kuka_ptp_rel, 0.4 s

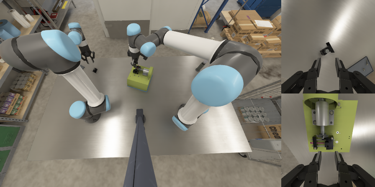R joints 37 11 97 109 90 -33, 427 22 219, 1 1 -100, -94 35 -1, 33. L joints -18 14 104 101 96 12, 548 461 132, -31 1 -95, -46 87 16, 36. Camera -102 -2 840, 39 -1 -92, -3 -100 0

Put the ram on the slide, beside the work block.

L: PTP_REL {A1 5.70, A2 6.59, A3 -8.35, A4 -8.73, A5 5.73, A6 -17.13}
